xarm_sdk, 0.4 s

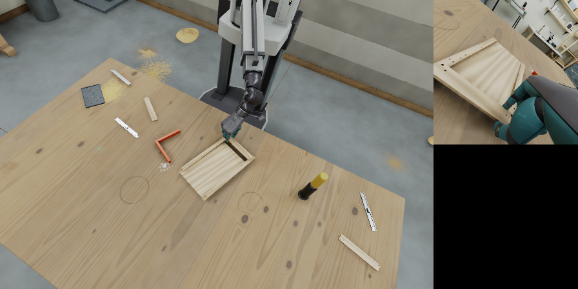R 605 223 29, 4 -1 -100, 94 -34 4, 6, tips 15 29 122, 16 66 123, 6 33 76, -8 29 69, -17 31 61. Base. Camera 1214 407 943, -50 -20 -84, -48 87 7
arm.set_servo_cartesian([605.2, 223.0, 28.9, 177.8, -0.2, 69.9])
arm.set_gripper_position(52)
arm.move_thumb(15.3, 28.5, 121.7)
arm.move_index(15.6, 65.8, 122.6)
arm.move_middle(6.4, 32.7, 76.3)
arm.move_ring(-7.9, 29.0, 68.8)
arm.move_little(-16.8, 30.6, 60.9)
base.move(0.0, 0.0, 0.0)

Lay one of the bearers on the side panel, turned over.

arm.set_servo_cartesian([610.2, 235.3, 70.1, 178.0, -0.1, 70.5])
arm.set_gripper_position(0)
arm.move_thumb(16.0, 34.5, 119.8)
arm.move_index(15.5, 61.1, 121.6)
arm.move_middle(6.3, 32.5, 76.0)
arm.move_ring(-8.2, 28.6, 68.1)
arm.move_little(-16.2, 30.8, 61.7)
base.move(0.0, -0.3, 0.0)
